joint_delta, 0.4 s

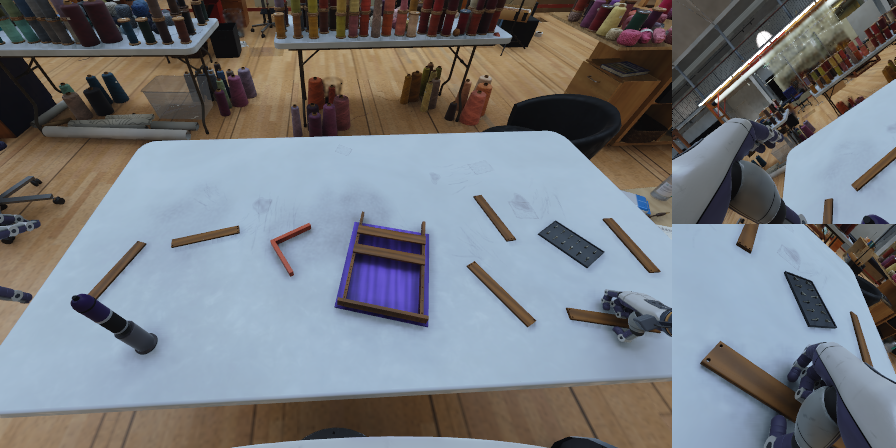R joints -14 45 32 66 67 -50 -37, 370 -694 -4, 1 0 -100, 98 -21 1, 26, tips 16 19 106, 16 76 108, 6 43 74, -10 40 66, -22 39 60. L joints 89 125 -105 131 -144 9 -134, 399 481 305, 57 -1 -82, -82 0 -57, 96, tips 15 12 123, 21 -106 124, 4 -106 125, -13 -107 122, -28 -104 102. Torso joints 736. Base. Head -3 49. Camera 127 -3 684, 65 -3 -76, -5 -100 0

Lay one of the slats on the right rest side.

R503500498496500501497494t501504500i501495500m500500500r500500500l500500500 L500500501500500501500500 B500500500
